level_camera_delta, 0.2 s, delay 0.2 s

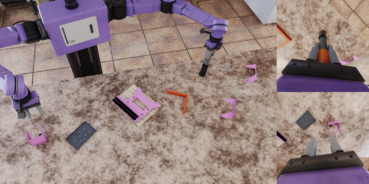R -464 885 504, 0 100 0, -91 0 -41, 44. L 427 989 964, 1 100 0, 82 -1 57, 30. Base. Camera 1932, 0 82 57, 100 0 0

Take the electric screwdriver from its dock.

R499500500500500500500 L497417501500500500490 B500500500
